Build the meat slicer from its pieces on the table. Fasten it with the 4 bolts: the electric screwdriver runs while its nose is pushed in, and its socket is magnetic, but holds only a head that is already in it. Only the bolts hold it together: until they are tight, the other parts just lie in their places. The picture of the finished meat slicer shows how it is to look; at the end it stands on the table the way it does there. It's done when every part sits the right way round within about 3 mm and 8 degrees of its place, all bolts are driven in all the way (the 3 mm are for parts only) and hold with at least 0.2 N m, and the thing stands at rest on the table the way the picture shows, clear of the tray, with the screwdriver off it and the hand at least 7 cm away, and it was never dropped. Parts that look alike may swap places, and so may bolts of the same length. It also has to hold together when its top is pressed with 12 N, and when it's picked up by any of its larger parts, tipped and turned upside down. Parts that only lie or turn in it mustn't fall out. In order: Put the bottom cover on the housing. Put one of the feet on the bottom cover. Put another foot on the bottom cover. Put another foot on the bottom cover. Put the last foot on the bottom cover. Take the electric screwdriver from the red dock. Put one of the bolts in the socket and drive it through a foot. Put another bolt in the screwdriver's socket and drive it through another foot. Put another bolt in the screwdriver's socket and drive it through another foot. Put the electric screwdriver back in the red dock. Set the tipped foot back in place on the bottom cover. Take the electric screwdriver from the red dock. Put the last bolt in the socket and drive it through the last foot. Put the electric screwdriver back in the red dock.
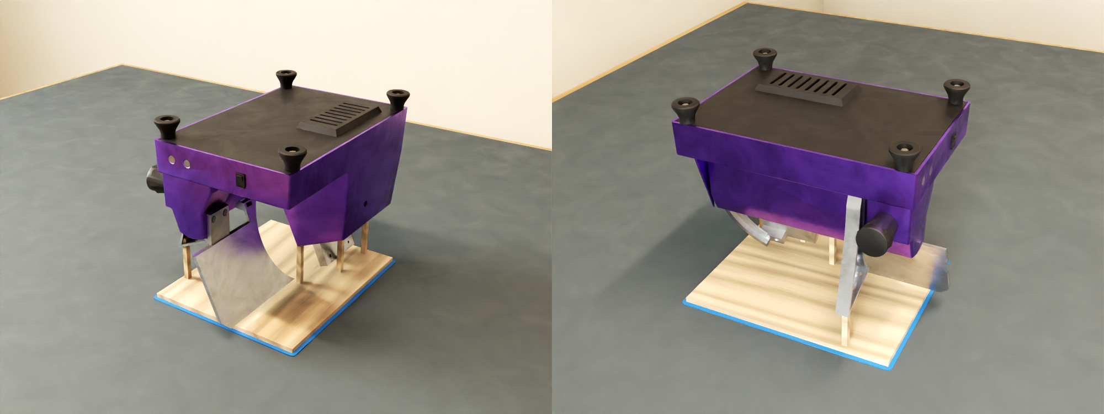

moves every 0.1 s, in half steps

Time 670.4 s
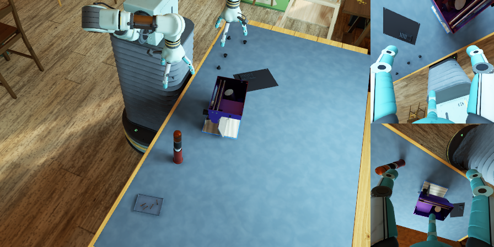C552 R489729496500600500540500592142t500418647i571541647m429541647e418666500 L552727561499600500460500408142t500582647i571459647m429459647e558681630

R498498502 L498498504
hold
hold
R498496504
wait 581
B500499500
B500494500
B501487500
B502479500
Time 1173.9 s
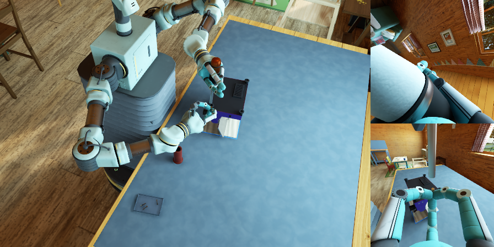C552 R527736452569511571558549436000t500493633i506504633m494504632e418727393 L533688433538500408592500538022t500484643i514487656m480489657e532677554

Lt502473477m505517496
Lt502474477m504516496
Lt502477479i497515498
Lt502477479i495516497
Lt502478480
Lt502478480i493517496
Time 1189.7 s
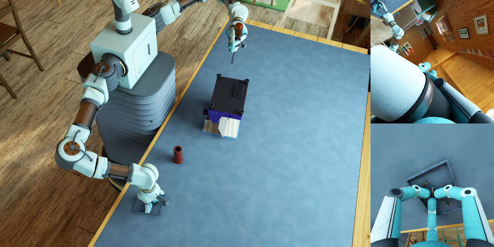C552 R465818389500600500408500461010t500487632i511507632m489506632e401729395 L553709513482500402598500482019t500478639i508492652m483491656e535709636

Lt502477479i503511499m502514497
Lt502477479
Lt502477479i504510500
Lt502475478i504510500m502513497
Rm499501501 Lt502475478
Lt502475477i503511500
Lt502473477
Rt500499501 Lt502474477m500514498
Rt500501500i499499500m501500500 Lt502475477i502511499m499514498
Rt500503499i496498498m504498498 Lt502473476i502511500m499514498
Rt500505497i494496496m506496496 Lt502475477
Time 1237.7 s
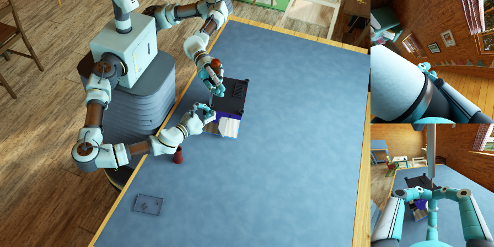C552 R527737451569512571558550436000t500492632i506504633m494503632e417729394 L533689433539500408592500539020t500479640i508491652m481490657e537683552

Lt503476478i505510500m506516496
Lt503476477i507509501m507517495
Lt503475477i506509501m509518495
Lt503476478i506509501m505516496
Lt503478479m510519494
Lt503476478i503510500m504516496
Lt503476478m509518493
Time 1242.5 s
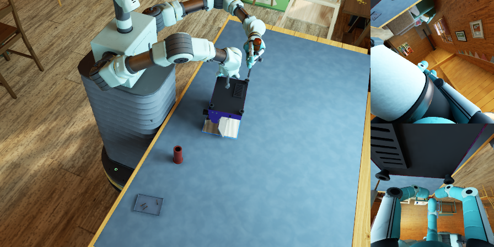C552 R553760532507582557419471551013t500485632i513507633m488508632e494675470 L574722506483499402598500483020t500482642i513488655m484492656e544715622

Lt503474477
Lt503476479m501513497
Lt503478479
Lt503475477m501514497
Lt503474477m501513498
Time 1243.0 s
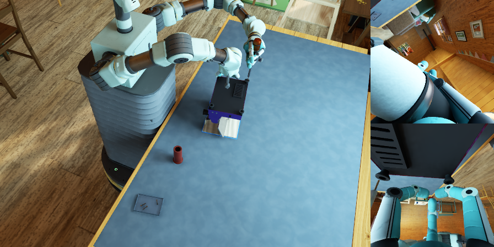C552 R553760532507582557419471551013t500485632i513507633m488508632e494675470 L574722506483499402598500483022t500477638i513488655m486493655e544715622

Lt503478480m501513498
Lt503478480m500513498
Lt503476478
Lt503474477
Lt503474477
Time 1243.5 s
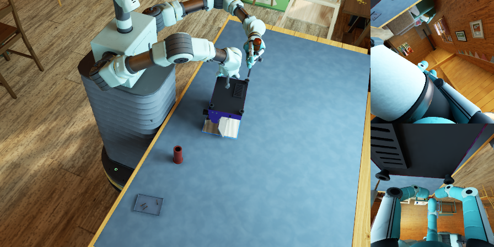C552 R553760532507582557419471551013t500485632i513507633m488508632e494675470 L574722506483499402598500483022t500479639i513488655m484492656e544715622

Lt503476478
Lt503477478
Lt503477478m502513497
Lt503478479
Lt503479480m501513497
Lt503480481
Lt503479481
Lt503480481m500512498
Lt503479481
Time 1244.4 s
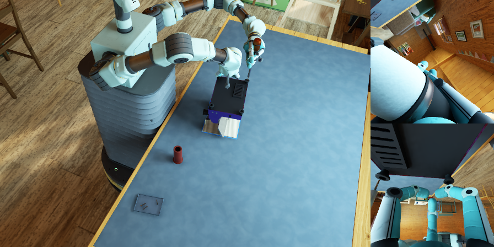C552 R553760532507582557419471551013t500485632i513507633m488508632e494675470 L574722506483499402598500483019t500480641i513488655m487493655e544715622

Lt503477479
Lt503479481m499512498
Lt503479481
Lt503480482
Lt503480482
Lt503479481
Lt503479482
Lt503480482m499512499
Lt503478481
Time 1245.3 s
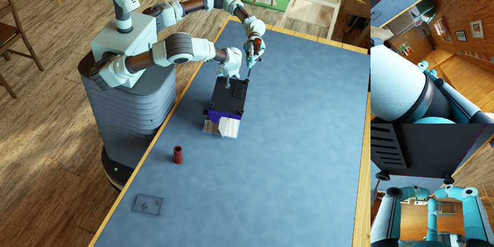C552 R553760532507582557419471551013t500485632i513507633m488508632e494675470 L574722506483499402598500483021t500481641i513488655m483491656e544715622

Lt503477480m499512498
Lt503477480
Re510522477 Lt503476479m506516496
Re513534461 Lt503477480m507516496
Re514542451 Lt503477480m503514497
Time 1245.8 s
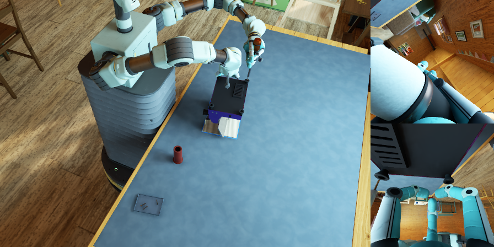C552 R553760532507582557419471551013t500485632i513507633m488508632e494677467 L574722506483499402598500483022t500481641i513488655m482491656e544715622

Re514546453 Lt503477479m508517495
Re512550455 Lt503475479m503514496
Re512552457 Lt503475478m508517494
Re512556459 Lt503477479m502513496
Re513560461 Lt503476479m507516494
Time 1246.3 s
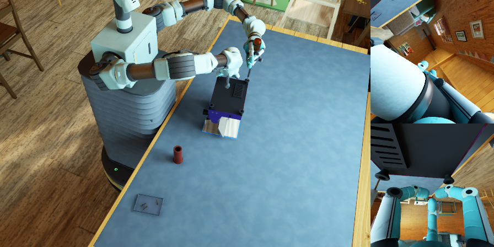C552 R553760532507582557419471551013t500485632i513507633m488508632e496686458 L574722506483499402598500483022t500479640i513488655m484491656e544715622

Re513564463 Lt503477480m504515495
Re513568465 Lt503477480m499512497
Re513570469 Lt503475478m495509499
Re514572473 Lt503473477m495509499
Re512576477 Lt503475478m495510500
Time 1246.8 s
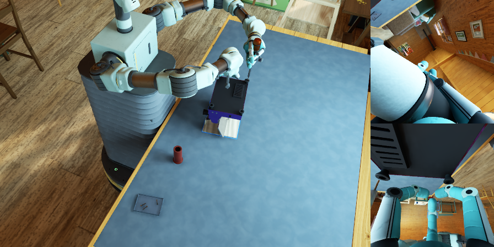C552 R553760532507582557419471551013t500485632i513507633m488508632e498698450 L574722506483499402598500483019t500478639i513488655m488494653e544715622

Re512578481 Lt503477479m494509500
R500498502500504500500e511566489 Lt503478480
R503496506498512500500 Lt503477479
R510498517496526500500e509516513 Lt503476479
R517498531494542501500 Lt503476478m496510499
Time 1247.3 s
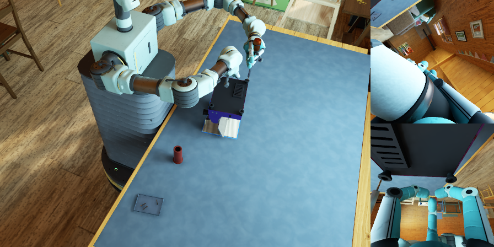C552 R554760533510582556422471556013t500485632i513507633m488508632e500708448 L574722506483499402598500483019t500482642i513488655m485492654e544714622

R526498542496556500500 Lt503475477m496510500
R530496550498564500500 Lt503474477
R531496551500568498500 Lt503477479m497511499
R528496550504568498500 Lt503478480m500513498
R522496542506558495500 Lt503478480m501513498
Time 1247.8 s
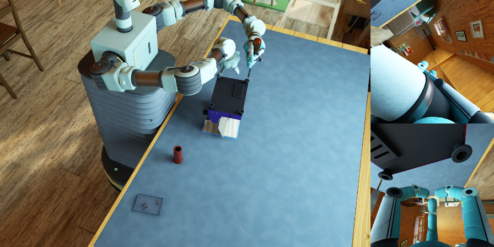C552 R561761542532583545453473584013t500485633i513507633m488508632e502702458 L574722506483499402598500483021t500480641i512488655m483491656e544715622

R515496533506546495500 Lt503476478m501513498
R508496519504528496500 L496496498t503474477m501514498
R503496510502516498500 Lt503475477m502514497
R498496502 Lt503477479i501513498m502514497
Lt503477479
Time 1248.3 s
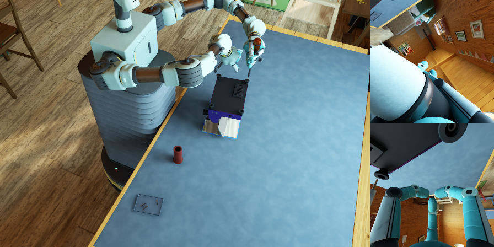C552 R564760546542582539471471591013t500485633i513507633m488508632e503699464 L574722506483499402598500483022t500478639i512488655m484492655e544715622

Lt503477479m501513497
Lt503475477i501513499
Lt503474477i500513498m500513498
Lt503474477i501513499m501513498
Lt503475477i502513499m501513498
Lt503476477i502512499m500513498
Lt503474476
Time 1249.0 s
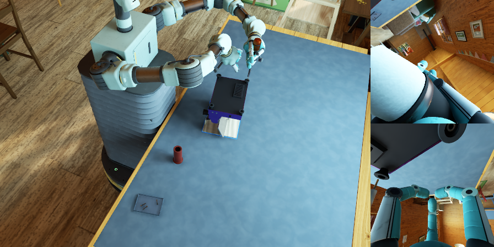C552 R564760546542582539471471591013t500485633i513507633m488508632e503698464 L574722506483499402598500483023t500478639i513487656m484492656e544715622

Lt503475477
Lt503477479
Lt503476477
Lt503474476
Lt503474476
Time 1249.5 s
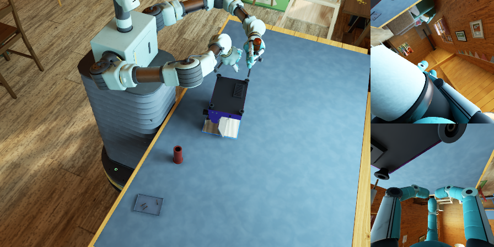C552 R564760546542582539471471591013t500485633i513507633m488508632e503699464 L574722506483499402598500483023t500477638i513488655m484492656e544715622

Lt503477478m502514497
Lt503478479
Lt503478479
Lt503478479
Lt503478480
Lt503479480m500513498
Lt503477479
Lt503475477m500513498
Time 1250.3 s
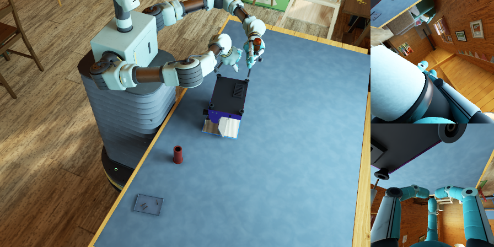C552 R564760546542582539471471591013t500485633i513507633m488508632e503699464 L574722506483499402598500483021t500479640i513488655m485492656e544715622

Lt503477479
Lt503477479i500513498
Lt503477479
Lt503476478
Lt503476478
Lt503476478
Lt503476477m503515497
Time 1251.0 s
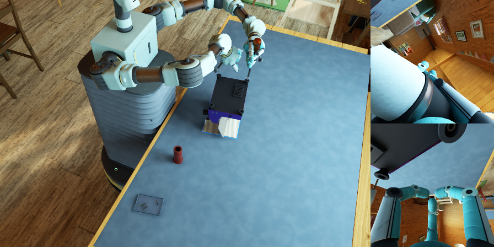C552 R564760546542582539471471591013t500485633i513507633m488508632e503699464 L574722506483499402598500483021t500479640i511489655m483491656e544715622

Lt503476478
Lt503478479
Lt503478480i502512499m503515496
Lt503477479
Lt503477479
Lt503475477i502512499
Lt503475477m501513497
Lt503477478
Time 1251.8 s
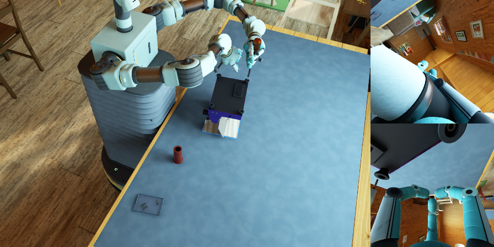C552 R564760546542582539471471591013t500485633i513507633m488508632e503699464 L574722506483499402598500483020t500477638i513488655m488494654e544715622

Lt503478480i501512499
Lt503479480
Lt503478480i500512499m499512498
Lt503476478
Lt503477479i497514498m498512499
Lt503476478
Lt503477479i495515497m497512499
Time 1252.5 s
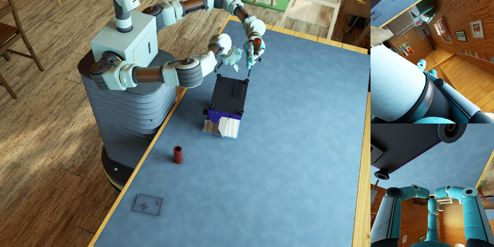C552 R564760546542582539471471591013t500485633i513507633m488508632e503699464 L574722506483499402598500483025t500478639i517485657m485492655e544715622

Lt503477479i494515497m497512499
Lt503478480
Lt503476478m499512498
Lt503476478i499513498m503515497
Lt503476478m503515497
Lt503477479
